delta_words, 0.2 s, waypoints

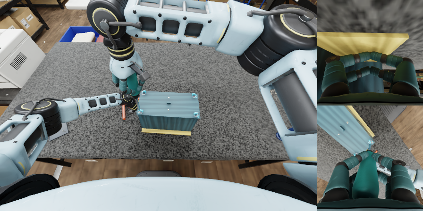R -89 329 278, -1 100 4, -71 2 -70, 5, tips 22 -11 128, 19 11 128, -19 4 126, -19 -8 127. L -20 662 339, 67 74 -5, 7 0 100, 0, tips 19 6 108, 19 -6 107, -19 -6 108, -19 6 108. Base. Head 0 58. Camera 1437, 0 85 53, 100 0 0

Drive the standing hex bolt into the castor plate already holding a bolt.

R up 1 tipaway 0 close 5t496519490i500469479m500476483r500526482 L right 0 tipaway 0t500498499i500504497m500504497r500497498 B500500500
